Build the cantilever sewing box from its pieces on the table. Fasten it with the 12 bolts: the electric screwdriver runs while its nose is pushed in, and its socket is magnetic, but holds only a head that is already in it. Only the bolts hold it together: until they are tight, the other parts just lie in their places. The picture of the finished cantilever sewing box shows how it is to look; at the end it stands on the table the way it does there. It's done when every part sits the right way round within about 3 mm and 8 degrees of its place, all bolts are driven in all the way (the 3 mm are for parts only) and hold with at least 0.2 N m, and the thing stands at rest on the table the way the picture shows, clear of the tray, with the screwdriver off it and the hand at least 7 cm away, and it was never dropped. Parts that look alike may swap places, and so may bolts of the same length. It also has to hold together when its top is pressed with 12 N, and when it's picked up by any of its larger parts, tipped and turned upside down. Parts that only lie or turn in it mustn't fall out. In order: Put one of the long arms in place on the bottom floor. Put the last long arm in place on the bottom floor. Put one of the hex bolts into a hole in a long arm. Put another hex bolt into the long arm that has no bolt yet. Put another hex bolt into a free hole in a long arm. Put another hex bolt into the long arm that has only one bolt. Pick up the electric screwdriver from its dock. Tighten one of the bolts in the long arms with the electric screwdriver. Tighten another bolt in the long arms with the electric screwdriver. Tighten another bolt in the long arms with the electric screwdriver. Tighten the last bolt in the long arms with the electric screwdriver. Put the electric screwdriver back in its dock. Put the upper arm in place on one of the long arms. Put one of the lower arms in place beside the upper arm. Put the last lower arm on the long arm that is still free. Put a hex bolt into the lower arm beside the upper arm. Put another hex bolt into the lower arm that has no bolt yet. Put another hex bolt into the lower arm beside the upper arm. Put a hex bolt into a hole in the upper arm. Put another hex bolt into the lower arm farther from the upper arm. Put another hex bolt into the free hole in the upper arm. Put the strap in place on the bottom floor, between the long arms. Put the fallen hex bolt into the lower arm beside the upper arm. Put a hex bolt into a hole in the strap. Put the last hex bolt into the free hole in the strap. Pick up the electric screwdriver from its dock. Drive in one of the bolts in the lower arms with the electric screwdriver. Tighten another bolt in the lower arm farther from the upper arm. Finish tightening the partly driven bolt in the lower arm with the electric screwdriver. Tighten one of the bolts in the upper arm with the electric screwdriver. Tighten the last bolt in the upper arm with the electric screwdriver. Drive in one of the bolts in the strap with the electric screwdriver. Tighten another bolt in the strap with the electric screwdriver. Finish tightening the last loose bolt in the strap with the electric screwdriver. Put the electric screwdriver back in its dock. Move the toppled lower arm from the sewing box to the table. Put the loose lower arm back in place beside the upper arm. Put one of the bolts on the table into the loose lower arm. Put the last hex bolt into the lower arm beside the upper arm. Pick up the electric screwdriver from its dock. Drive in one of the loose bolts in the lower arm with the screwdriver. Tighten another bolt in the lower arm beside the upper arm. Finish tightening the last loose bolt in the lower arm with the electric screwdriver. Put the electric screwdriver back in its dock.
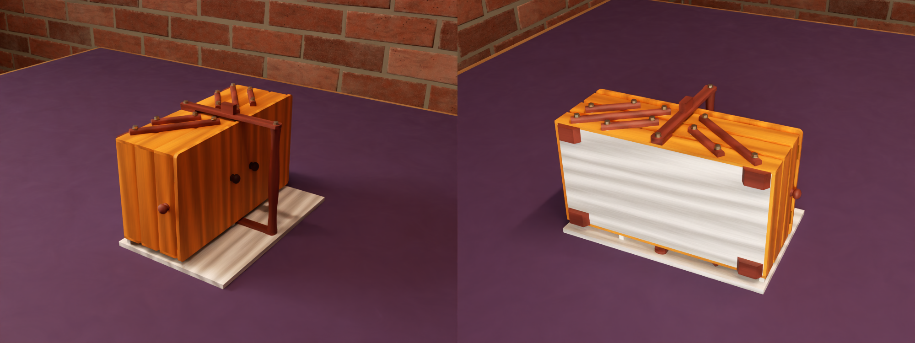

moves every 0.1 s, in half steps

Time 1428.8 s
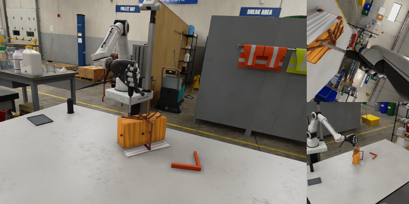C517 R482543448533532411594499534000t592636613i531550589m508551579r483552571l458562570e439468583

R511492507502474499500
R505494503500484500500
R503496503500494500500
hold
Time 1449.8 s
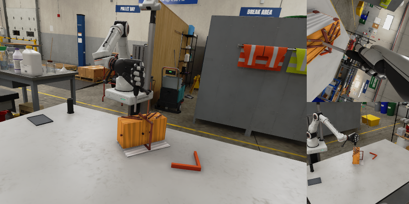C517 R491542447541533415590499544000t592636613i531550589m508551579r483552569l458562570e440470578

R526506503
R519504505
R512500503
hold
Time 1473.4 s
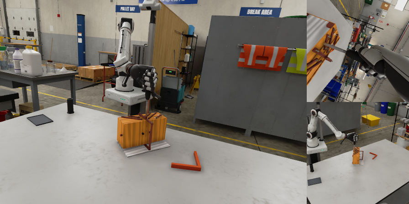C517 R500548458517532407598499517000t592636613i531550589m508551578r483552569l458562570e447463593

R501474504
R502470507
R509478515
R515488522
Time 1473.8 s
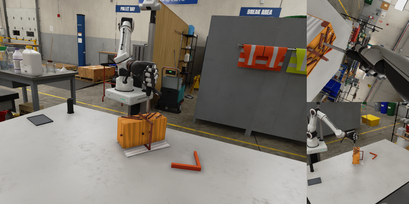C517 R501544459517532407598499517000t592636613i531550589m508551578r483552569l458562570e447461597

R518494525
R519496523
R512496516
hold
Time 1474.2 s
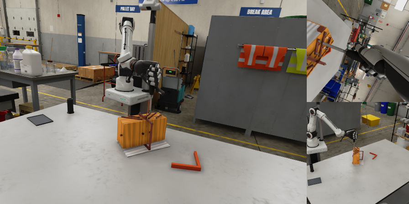C517 R505543463517532407598499517000t592636613i531550589m508551578r483552569l458562570e447460600

R499498504
hold
hold
hold
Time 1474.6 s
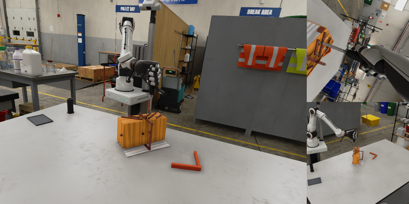C517 R505543463517532407598499517000t592636613i531550589m508551578r483552569l458562570e447460600

hold
hold
hold
hold
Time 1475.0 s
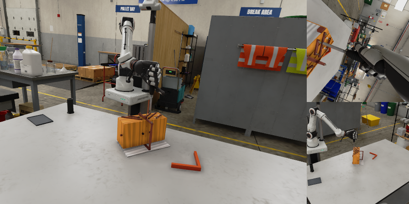C517 R505543463517532407598499517000t592636613i531550589m508551578r483552569l458562570e447460600

hold
hold
hold
hold
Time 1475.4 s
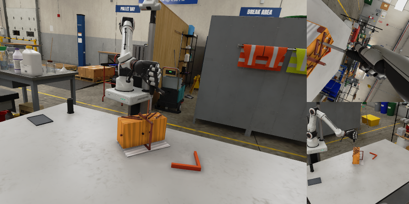C517 R505543463517532407598499517000t592636613i531550589m508551578r483552569l458562570e447460600

hold
hold
hold
hold
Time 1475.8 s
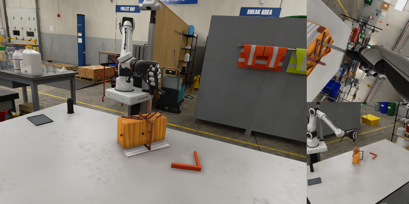C517 R505543463517532407598499517000t592636613i531550589m508551578r483552569l458562570e447460600

hold
hold
hold
hold
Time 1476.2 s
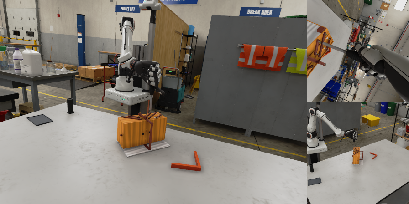C517 R505543463517532407598499517000t592636613i531550589m508551578r483552569l458562570e447460600

hold
hold
hold
hold
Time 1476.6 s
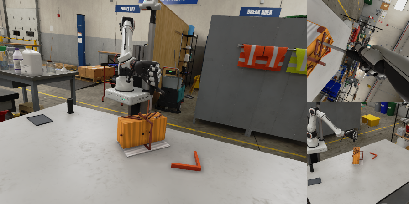C517 R505543463517532407598499517000t592636613i531550589m508551578r483552569l458562570e447460600

hold
hold
hold
hold
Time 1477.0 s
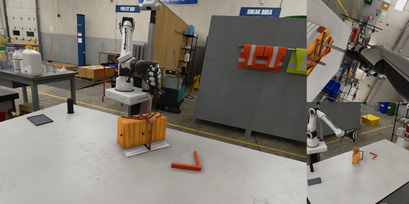C517 R505543463517532407598499517000t592636613i531550589m508551578r483552569l458562570e447460600

hold
hold
hold
R498496499
R494488492
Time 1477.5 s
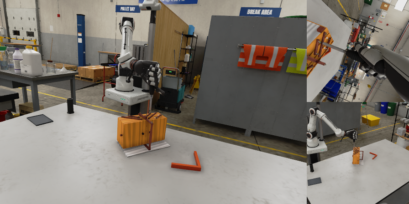C517 R505543463517532407598499517000t592636613i531550589m508551578r483552569l458562570e447460600

R490484483502500501500
R488488474
R486496467
R485502469502502501500
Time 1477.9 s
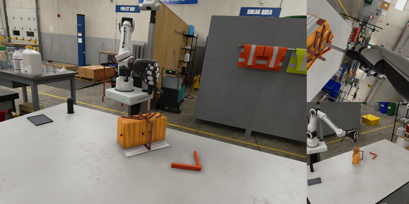C517 R502541456517533407598499517000t592636613i531550589m508551578r483552569l458562570e447462597

R486506476
R490504483
R492502490
R495500497
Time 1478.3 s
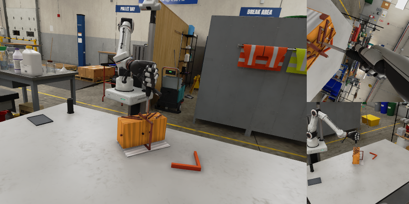C517 R500543453516533407599500517000t592636613i531550589m508551578r483552569l458562570e447463592

R498498501
hold
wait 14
R499498502
R499502502
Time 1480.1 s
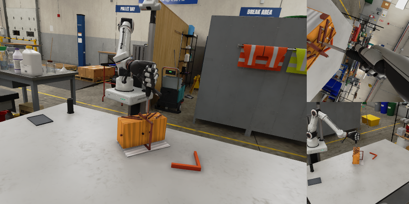C517 R500543452516533407599500517000t592636613i531550589m508551578r483552569l458562570e447463592

R499504502
R501504502
R502504501
R500504500
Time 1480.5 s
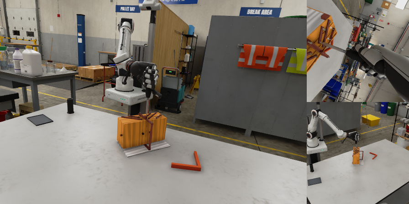C517 R501544452516533407599500517000t592636613i531550589m508551578r483552569l458562570e447464591

R499504502
hold
hold
R499498502
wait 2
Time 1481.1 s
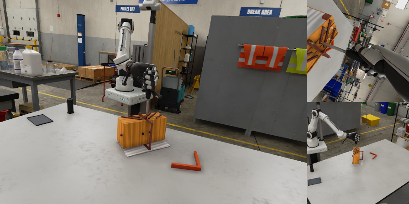C517 R501546452516533407599500517000t592636613i531550589m508551578r483552569l458562570e447464590

R499498504
R499500504
hold
hold
hold
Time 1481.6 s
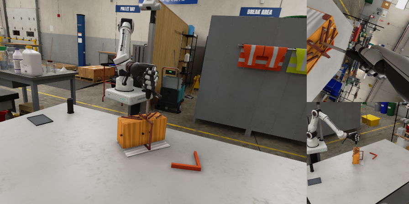C517 R501546452516533407599500517000t592636613i531550589m508551578r483552569l458562570e447464590

hold
hold
hold
hold
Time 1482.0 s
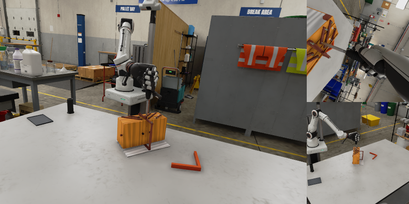C517 R501546452516533407599500517000t592636613i531550589m508551578r483552569l458562570e447464590

hold
R497496503
hold
hold
